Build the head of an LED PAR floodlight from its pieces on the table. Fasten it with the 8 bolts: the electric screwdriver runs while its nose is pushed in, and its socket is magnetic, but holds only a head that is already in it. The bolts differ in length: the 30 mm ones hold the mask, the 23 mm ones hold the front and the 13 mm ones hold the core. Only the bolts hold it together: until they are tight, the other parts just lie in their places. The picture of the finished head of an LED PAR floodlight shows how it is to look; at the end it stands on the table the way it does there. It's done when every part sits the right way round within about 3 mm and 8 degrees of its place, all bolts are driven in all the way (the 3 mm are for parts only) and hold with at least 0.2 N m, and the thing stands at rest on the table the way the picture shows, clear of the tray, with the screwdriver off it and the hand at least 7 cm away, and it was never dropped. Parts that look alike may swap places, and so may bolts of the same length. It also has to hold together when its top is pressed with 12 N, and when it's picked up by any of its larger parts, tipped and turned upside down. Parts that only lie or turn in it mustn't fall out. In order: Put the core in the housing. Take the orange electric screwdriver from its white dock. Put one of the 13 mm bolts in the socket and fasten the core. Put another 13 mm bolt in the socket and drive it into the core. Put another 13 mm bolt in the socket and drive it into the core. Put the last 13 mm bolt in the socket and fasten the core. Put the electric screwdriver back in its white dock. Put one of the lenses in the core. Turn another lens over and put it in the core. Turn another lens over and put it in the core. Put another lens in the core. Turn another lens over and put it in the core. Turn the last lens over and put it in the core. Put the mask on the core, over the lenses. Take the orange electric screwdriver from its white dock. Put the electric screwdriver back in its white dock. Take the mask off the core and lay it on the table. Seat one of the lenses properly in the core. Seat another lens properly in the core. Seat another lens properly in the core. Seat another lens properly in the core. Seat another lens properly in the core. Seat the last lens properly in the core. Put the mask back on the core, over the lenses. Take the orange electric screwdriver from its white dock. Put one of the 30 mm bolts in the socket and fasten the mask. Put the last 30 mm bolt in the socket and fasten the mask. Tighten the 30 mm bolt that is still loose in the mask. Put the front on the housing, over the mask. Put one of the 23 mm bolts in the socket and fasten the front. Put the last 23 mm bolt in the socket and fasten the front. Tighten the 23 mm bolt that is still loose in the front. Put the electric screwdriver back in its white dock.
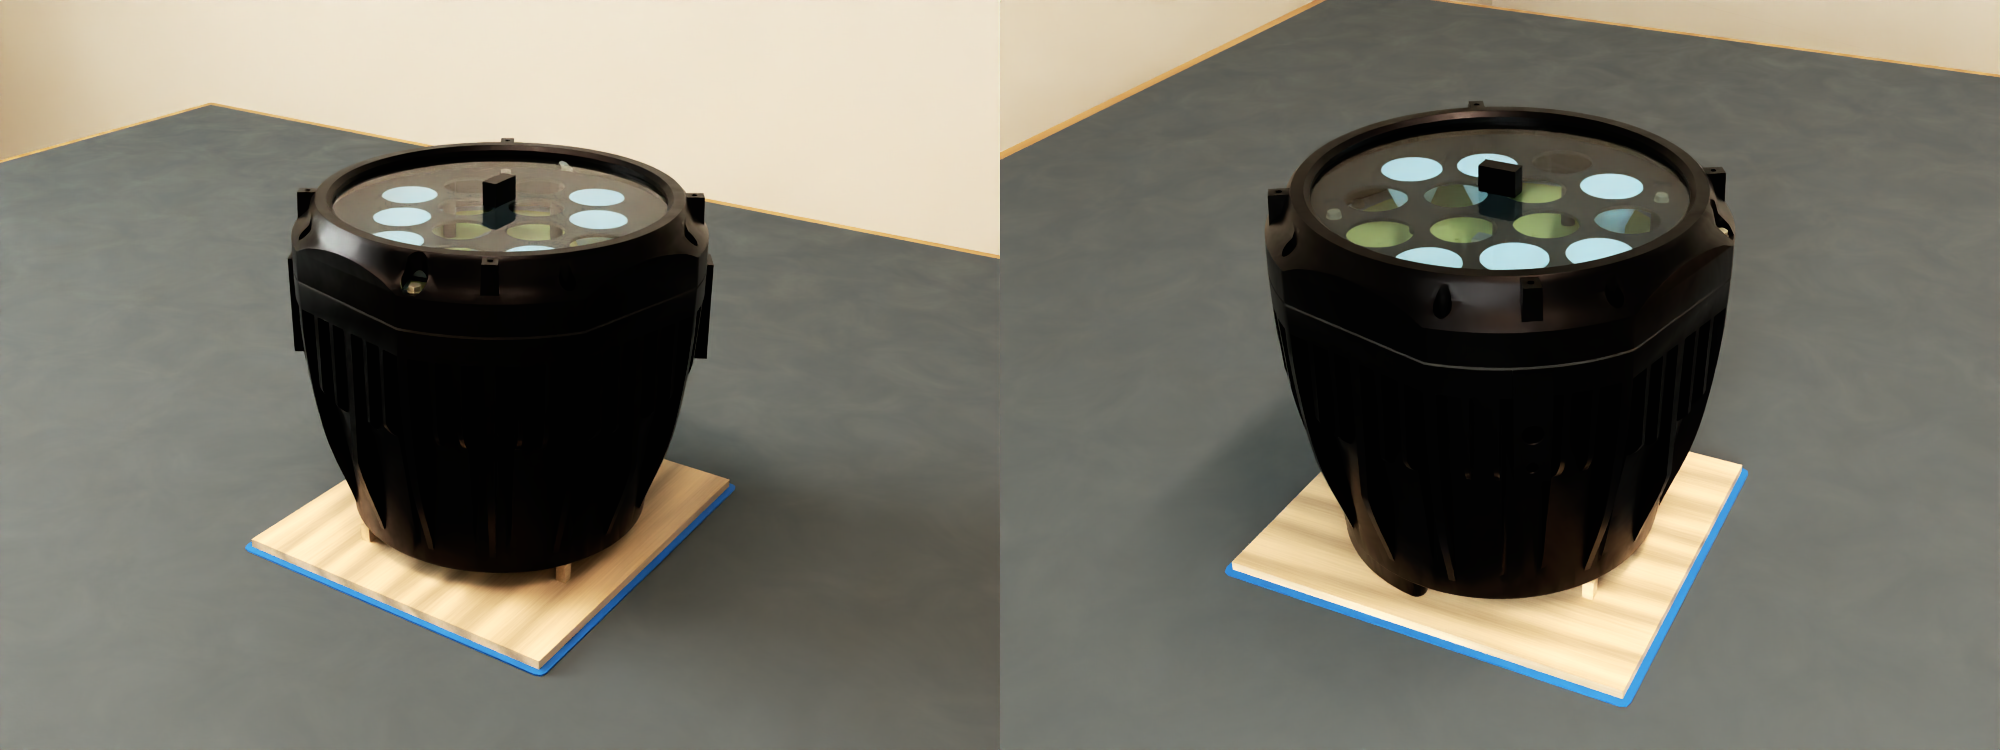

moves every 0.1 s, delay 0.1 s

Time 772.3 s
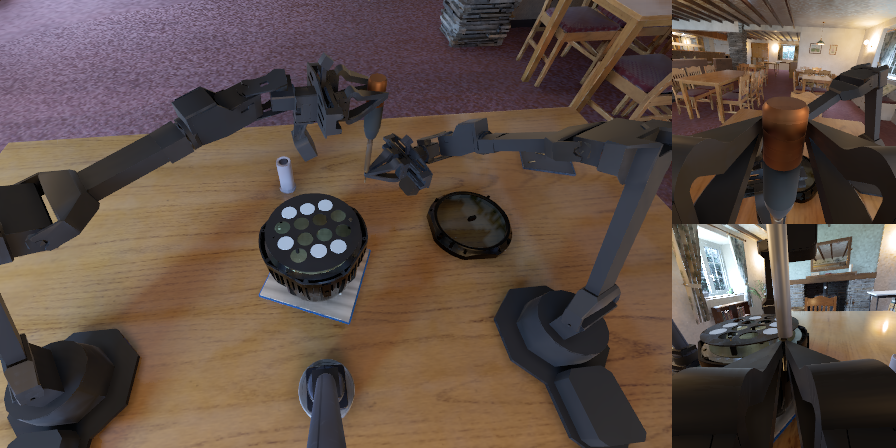C554 R512617363411509456456506590002 L515566371597503526526494404030 E494554

R505478505 L496488501501500498500
L497492501
R500478503 L497493501
R497477501 L497493502501499499500
R495478500
R494478499
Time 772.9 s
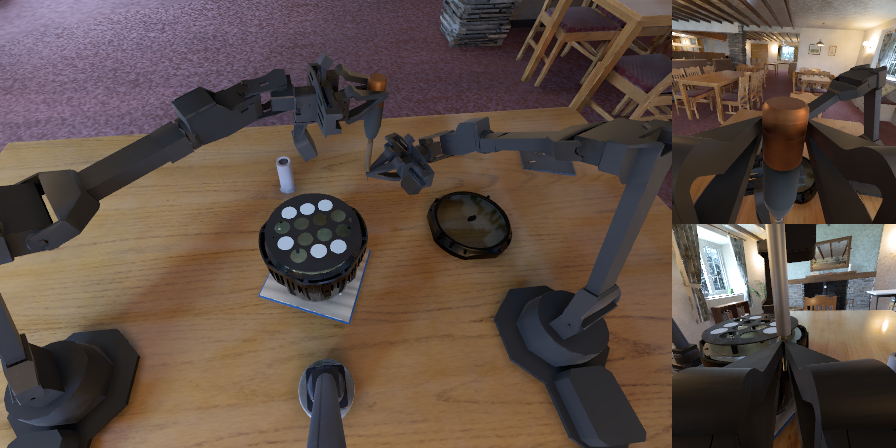C554 R513617364411509456456507590002 L515566371597502526526494404030 E494554

R493481498
R492484497
R491485498
R491485498
R492485499
